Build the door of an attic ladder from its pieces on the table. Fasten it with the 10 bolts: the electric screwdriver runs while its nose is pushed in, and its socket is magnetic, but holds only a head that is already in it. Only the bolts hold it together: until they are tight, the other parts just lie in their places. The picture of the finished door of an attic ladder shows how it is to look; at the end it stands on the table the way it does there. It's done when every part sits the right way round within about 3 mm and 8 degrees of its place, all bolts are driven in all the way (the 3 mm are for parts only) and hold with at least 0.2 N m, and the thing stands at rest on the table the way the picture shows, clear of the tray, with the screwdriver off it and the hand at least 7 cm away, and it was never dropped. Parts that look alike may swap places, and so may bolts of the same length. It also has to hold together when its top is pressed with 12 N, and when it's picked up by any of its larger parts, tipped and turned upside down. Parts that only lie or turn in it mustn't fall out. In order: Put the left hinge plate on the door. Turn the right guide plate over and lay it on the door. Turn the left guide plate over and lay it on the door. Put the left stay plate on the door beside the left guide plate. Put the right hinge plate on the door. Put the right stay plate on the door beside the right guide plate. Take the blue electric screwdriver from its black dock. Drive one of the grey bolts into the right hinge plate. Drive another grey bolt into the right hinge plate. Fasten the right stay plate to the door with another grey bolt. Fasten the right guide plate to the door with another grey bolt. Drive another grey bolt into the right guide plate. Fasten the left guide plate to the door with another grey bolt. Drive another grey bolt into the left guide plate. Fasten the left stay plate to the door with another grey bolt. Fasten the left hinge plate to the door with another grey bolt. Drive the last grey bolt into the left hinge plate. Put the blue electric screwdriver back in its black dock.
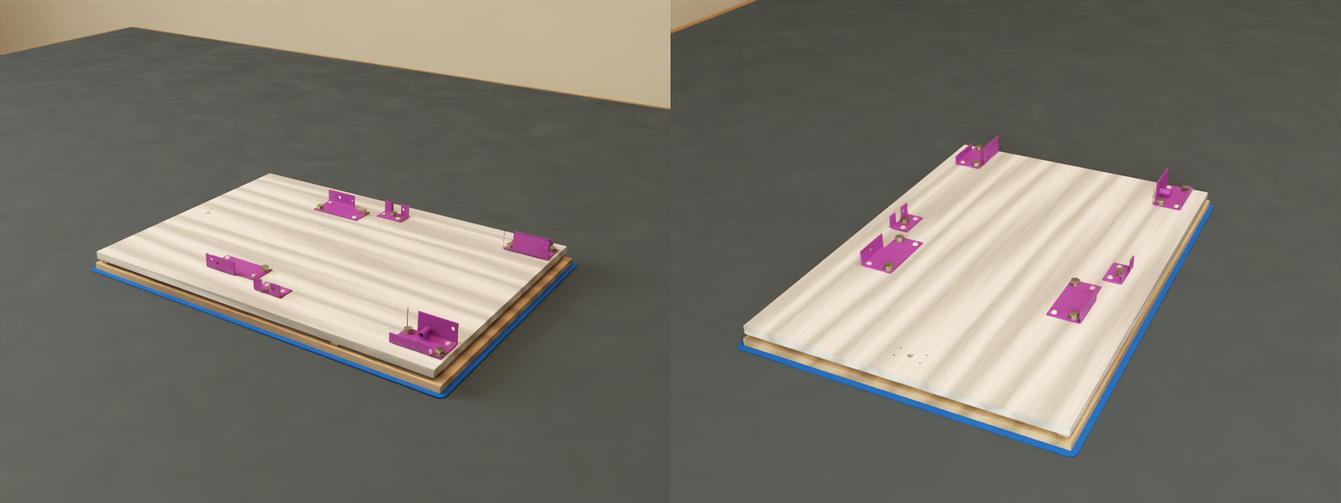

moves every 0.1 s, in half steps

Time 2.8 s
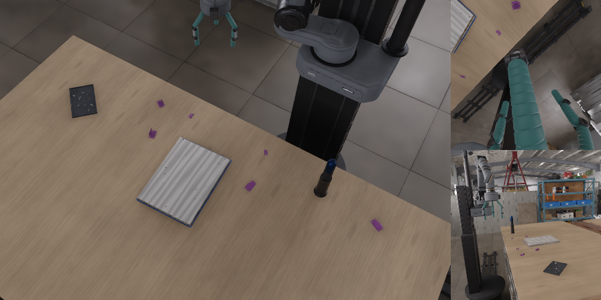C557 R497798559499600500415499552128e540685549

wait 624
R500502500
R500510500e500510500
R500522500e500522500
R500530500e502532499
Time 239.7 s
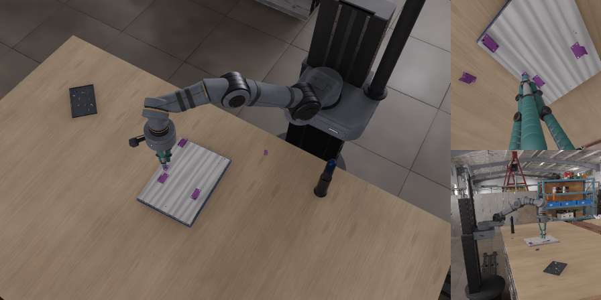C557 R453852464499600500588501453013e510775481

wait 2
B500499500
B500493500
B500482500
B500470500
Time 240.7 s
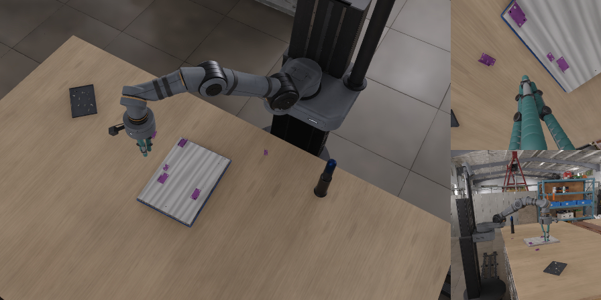C557 R433851476499600500588501453013e490775493

B500436500
B500435500
B500436500
B500439500
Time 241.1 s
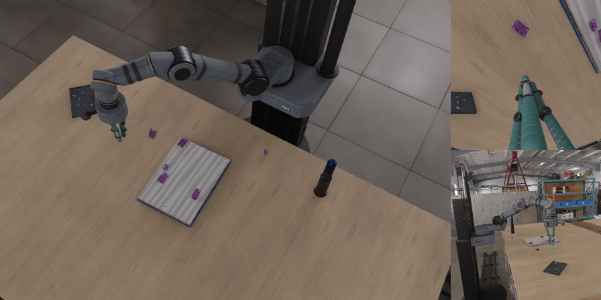C557 R408852491499600500588501453013e466775508

B500444500
B500451500
B500459500
R502500499 B500468500
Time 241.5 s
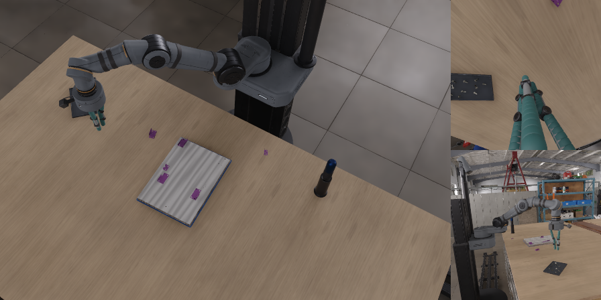C557 R391852502499600500588501453013e447775520

B500478500
B500490500
hold
hold
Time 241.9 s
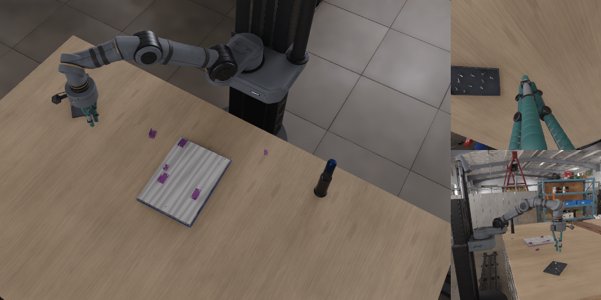C557 R384852506499600500588501453013e442775523

hold
hold
hold
hold
hold
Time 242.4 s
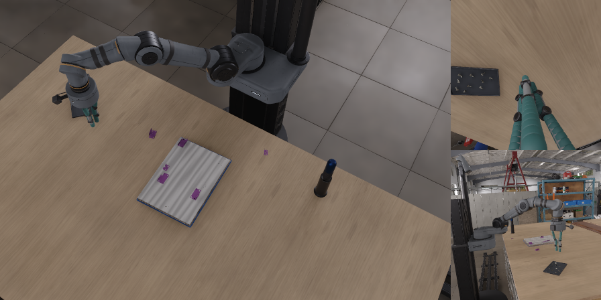C557 R385852506499600500588501453013e442775523

hold
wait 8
R503500500500498500513
R513498500500492500500
R526498498500482500500
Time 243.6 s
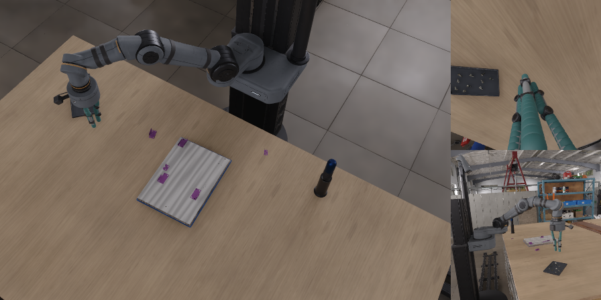C557 R386852506499600500590501457024e443774523

R540498497500470500500
R553498498500460497500
R563496498500454497500
R568496497502450499500
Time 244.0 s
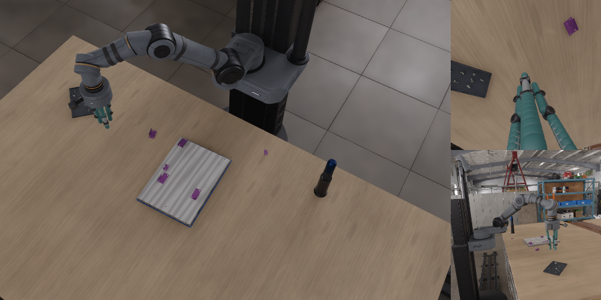C557 R398851505499600500599501487026e453767522

R572498496502448499500
R572500496500448497500
R569504499500450497500
R569506499502450499500
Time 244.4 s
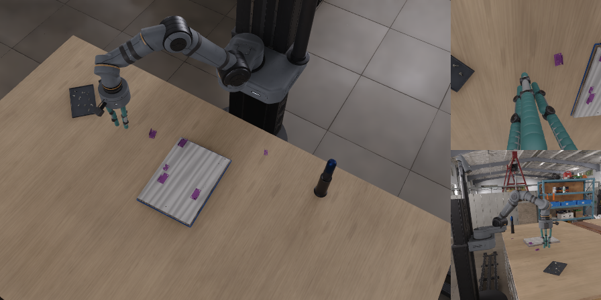C557 R414852505500600500596501526026e466758521

R570510497502448499500
R569514496500450497500
R568516497500452497500
R560516497502456499500
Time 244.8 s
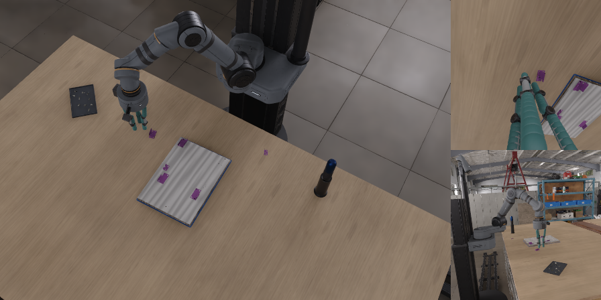C557 R429855504500600500580500561026e477753521

R549518499502464499500
R533518498502476499500
R517516500500488500500
R507510500499494498500
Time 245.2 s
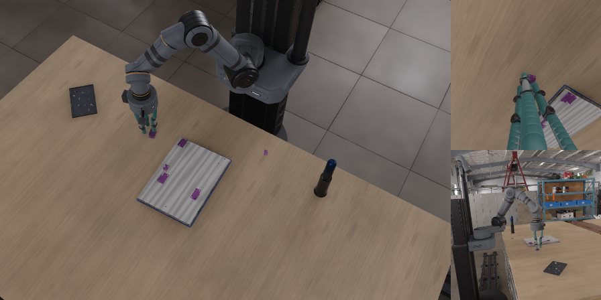C557 R435858504500600500569500572026e482751520

R503504500
R500502500
hold
hold
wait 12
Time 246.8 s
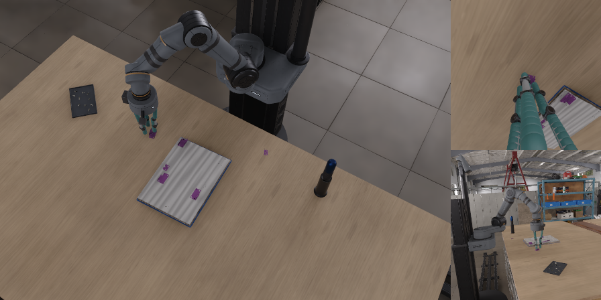C557 R435859504500600500568500573026e481752520

R500504500
R500510500501500502500
R500512500
R500510500
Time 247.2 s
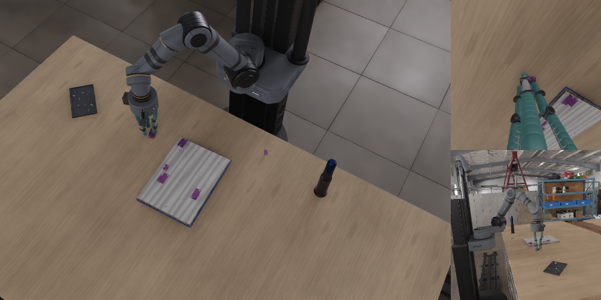C557 R435860504500600500568500573026e481752519

R500508500
R500504500500500500481
R500502500
R500502500
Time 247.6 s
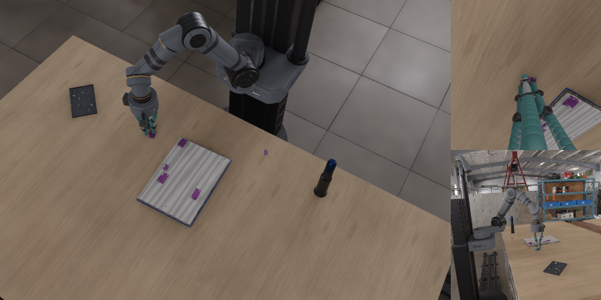C557 R435862504500600500569500573013e480753519

hold
hold
R500500500500500500497
hold
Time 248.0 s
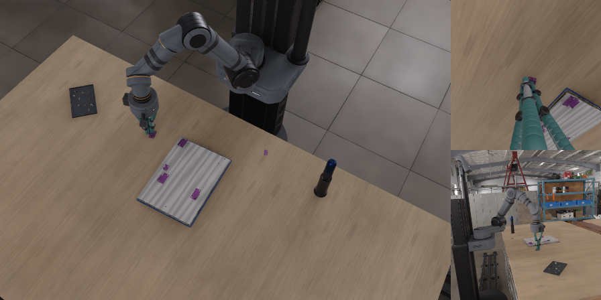C557 R435862504500600500569500573005e480753519

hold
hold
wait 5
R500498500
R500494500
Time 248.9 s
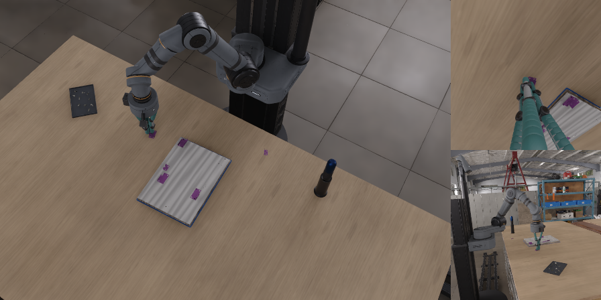C557 R435862504500600500569500573005e480753519

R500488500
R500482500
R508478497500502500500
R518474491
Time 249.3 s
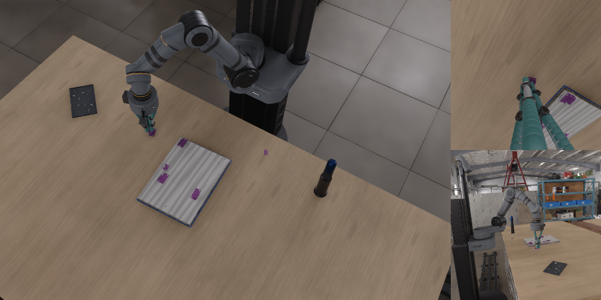C557 R436858503500600500569500572005e482751520

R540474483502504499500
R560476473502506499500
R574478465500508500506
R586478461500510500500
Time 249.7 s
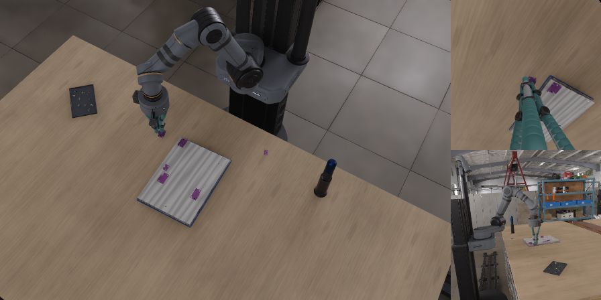C557 R448852498499600500572500569006e494747519

R592480459500510497500
R591484457500510497500
R591490457500510500500
R592496456500510500500
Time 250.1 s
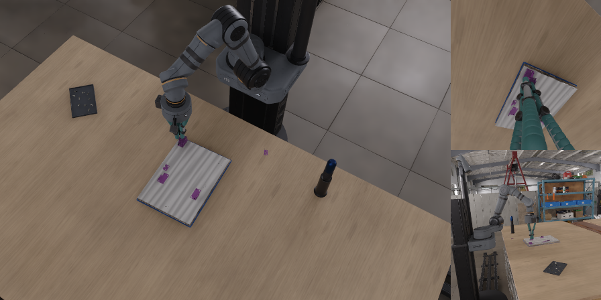C557 R468849489499600501577500563005e509744518

R592502456499510498500
R589510456500510497500
R588514457500510497500
R586516458500510500500
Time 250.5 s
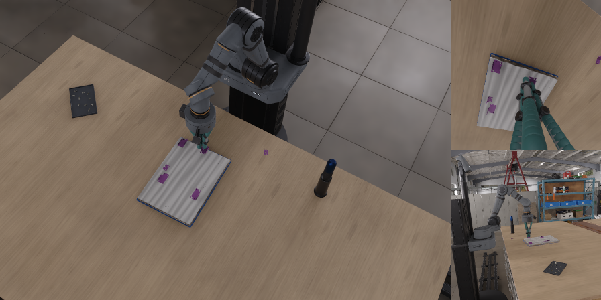C557 R485850480500600501581499558005e520744515

R574516465498508501500
R555520477499506498500
R532522486499504498500
R515518494
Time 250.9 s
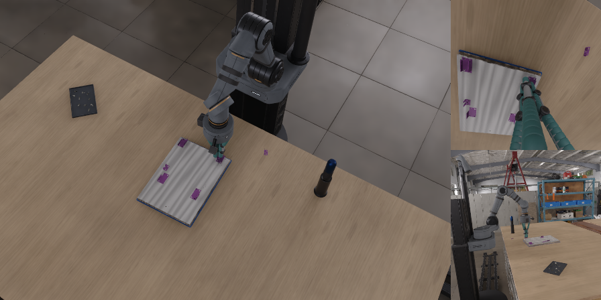C557 R500855473500600501585500553005e526745512

R506510498
R500504500
hold
hold
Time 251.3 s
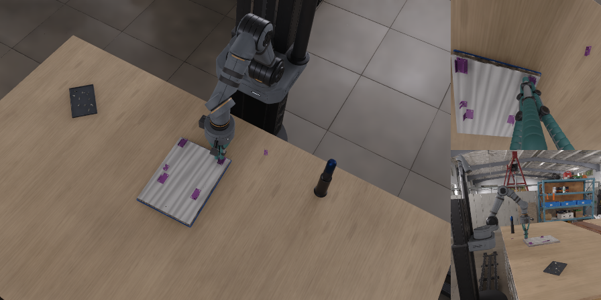C557 R501856473500600501585500553005e526746511

R500500500
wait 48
R500502500
R500504500497500500500
R500506500
R500506500497500500500
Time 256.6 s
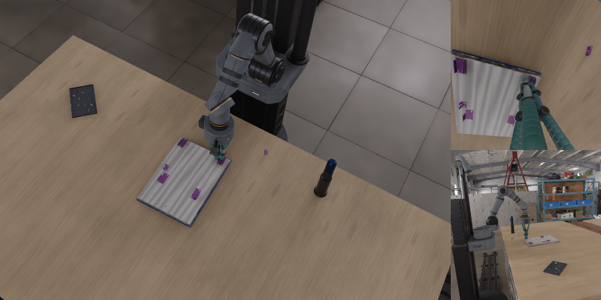C557 R501857473500600499585500553005e526746512

R501506502
R501504502
R500502500
R500504500
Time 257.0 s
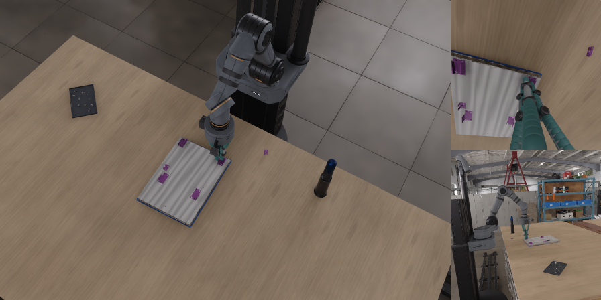C557 R501858473500600498585501553005e526746512

hold
R500504500500500500500
hold
hold
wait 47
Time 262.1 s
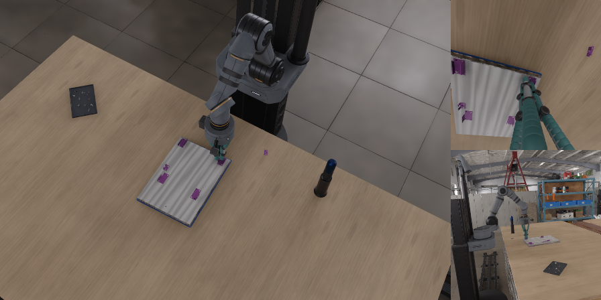C557 R501858473500600498585501553005e526746512

hold
hold
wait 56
R500504500500500500514
R500504500500500500507
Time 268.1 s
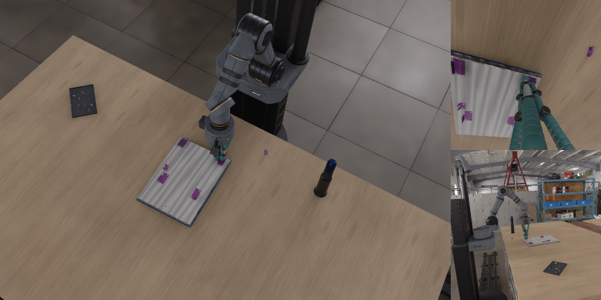C557 R501858473500600498585501553013e526746512

hold
hold
R500496500
R500492500
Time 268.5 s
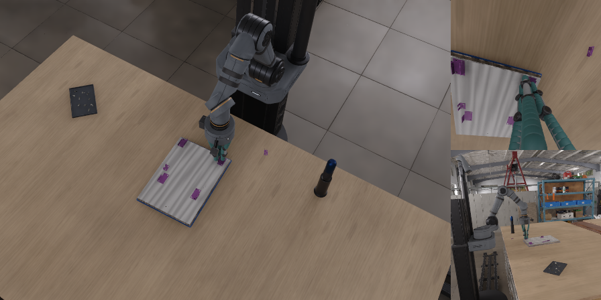C557 R501858473500600498585501553013e526746512

R500484500
R500476500
R503472500500496500513
R511474502500490500500
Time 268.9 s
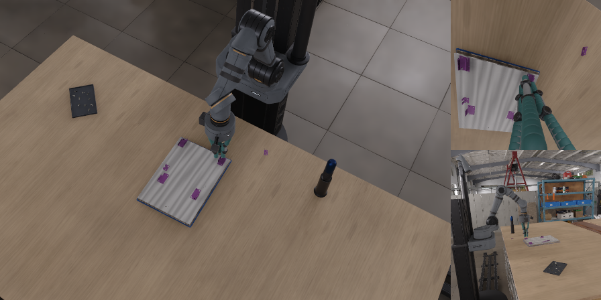C557 R501853473500600498584501555016e527744514

R521480504500480500500
R533486508503470500500
R542492509503460500500
R548498511503452500500
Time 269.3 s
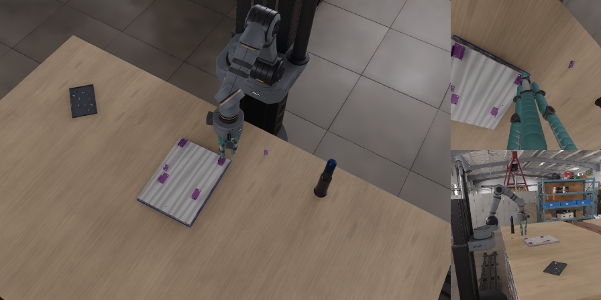C557 R508850475500600499570501571026e532743518

R551500512502448499500
R552500513502448499500
R552500513502448499500
R554504512502448499500e532498513
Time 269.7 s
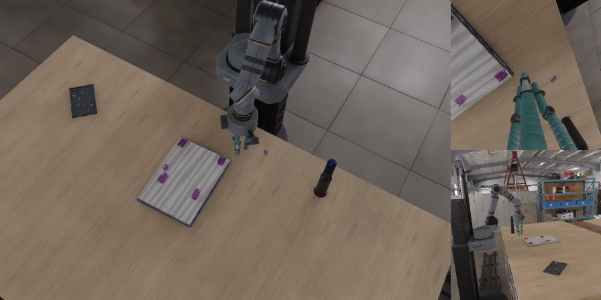C557 R521850478500600500532500595026e538741522

R554508512500448500500
R554510515500448500500
R552512513500448500500
R551514512500448500500
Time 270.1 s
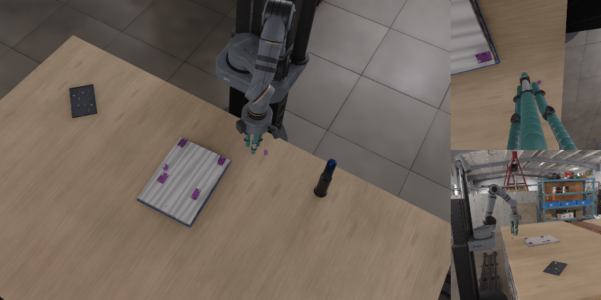C557 R531852480500600500498500600026e544741525

R551514512502452499500
R547516510502456499500
R539522508500464500500
R528524507500474500500
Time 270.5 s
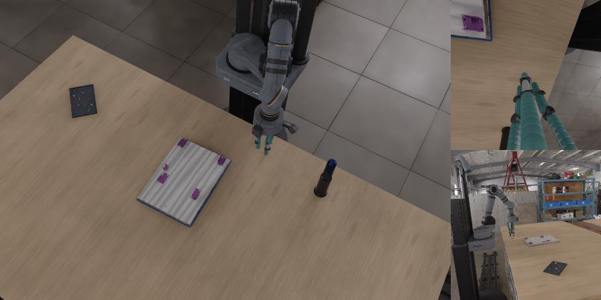C557 R542857483499600500462499593026e548741525

R515522504500486497500
R504518499499494498500
R500512500
hold
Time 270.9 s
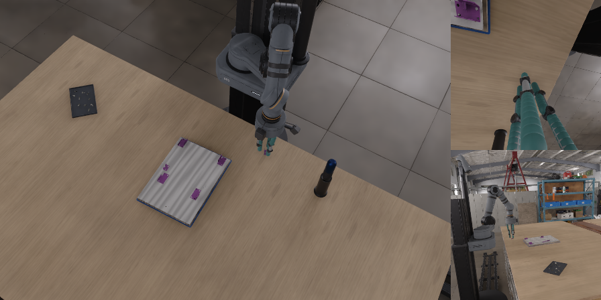C557 R543860483499600500458500591026e548742522

hold
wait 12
R500502500
R500506500
R500510500502502499500
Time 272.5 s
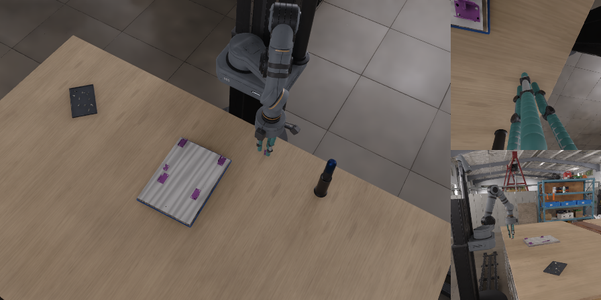C557 R543861483500600500458500591026e548742522

R500512500
R499512498
hold
R501502502500500500480
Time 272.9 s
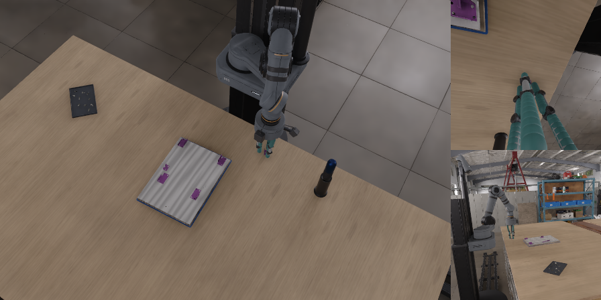C557 R543863483500600501459499591026e548743519

R501502502
hold
R500502500
hold
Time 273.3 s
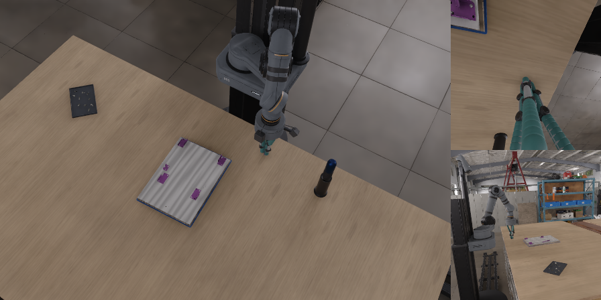C557 R543863483500600501459499591005e548743519

hold
hold
R500500500500500500497
hold
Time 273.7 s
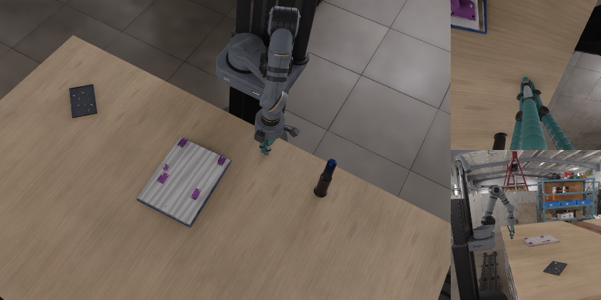C557 R543863483500600501459499591004e548743519

hold
hold
hold
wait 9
R500496500
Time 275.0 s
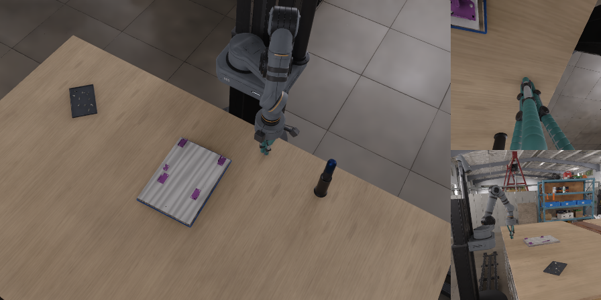C557 R543863483500600501459499591004e548743519

R500488500
R500480500
R495476496500494500500
R490476493500488500500
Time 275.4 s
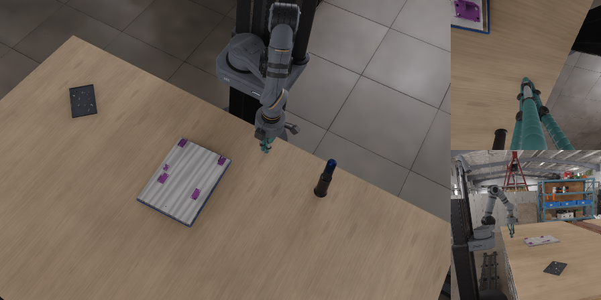C557 R543859483500600500457500590004e548742522

R482480489500476500500
R475482484500464500500
R469486478500456500500
R466488475500450500500
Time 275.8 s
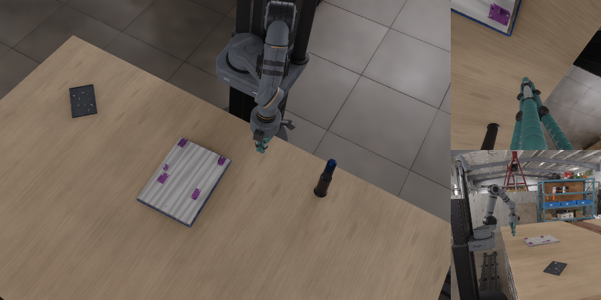C557 R538855479500600500436500577004e544741522

R464488472500446500500
R462488473500446500500
R461488474500446500500
R462488476500446500500
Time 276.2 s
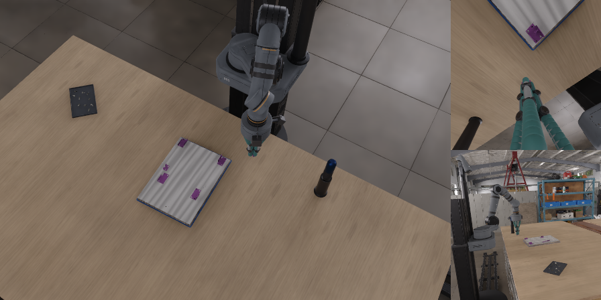C557 R530852473499600500411500545004e538742519

R464490475500446500500
R464490472500444500500
R464490472500446500500
R462490473500446500500
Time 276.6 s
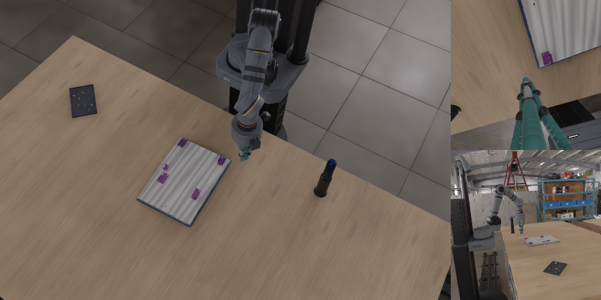C557 R522850467499600500400499505004e532742515

R464492475500446500500
R464496475500446500500
R462500473500446500500
R461502474500446500500
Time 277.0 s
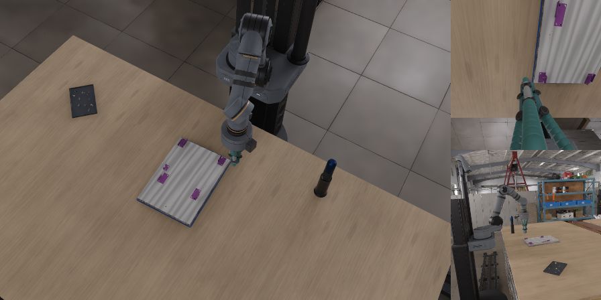C557 R514849462499600500405499469004e525743510

R461504474499446498500
R462506473499444498500
R462506473498444501500
R464506475498446501500
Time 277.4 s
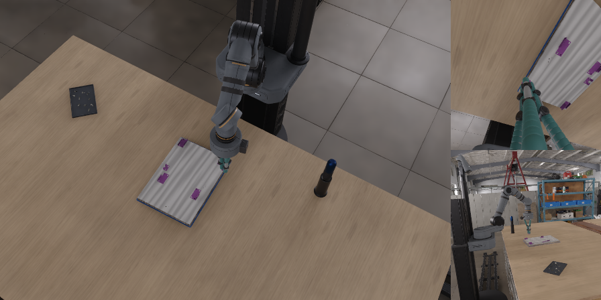C557 R505850456499600500430500429004e518745504

R464504475499446498500
R462504473499446498500
R461506472498446501500
R464506472498446501500
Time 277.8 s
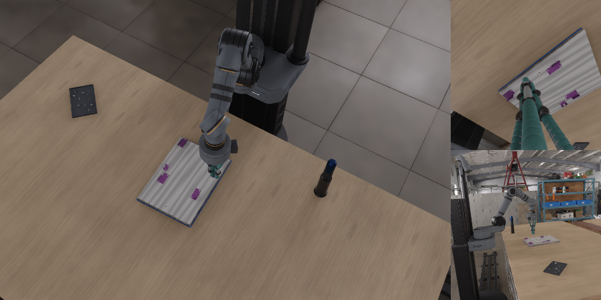C557 R497851450500600500465500406003e511748499

R468508474500450500500
R470512477500456500500
R477518482498466501500
R484524489497476500500
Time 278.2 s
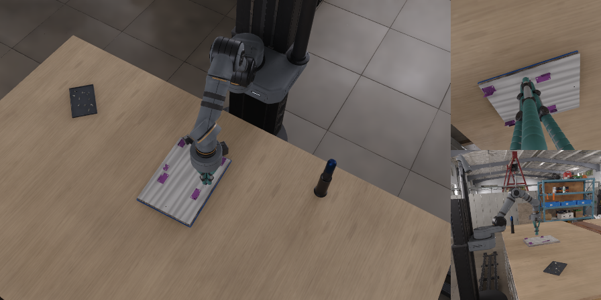C557 R490854445500600500497500400004e506752495

R492522496499486498500
R496518498
R499510498
R500504500
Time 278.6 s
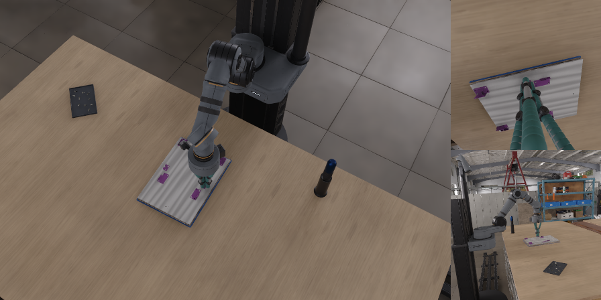C557 R489858444500600500504500400004e504754493

hold
hold
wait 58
R500502500
R502504499
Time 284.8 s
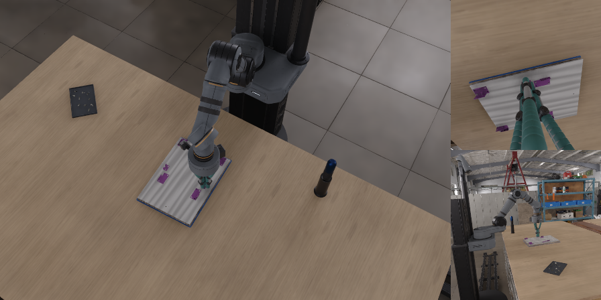C557 R489858444500600499503499400003e504754493

R502506499500502500500
R500506500
R500504500
R500502500
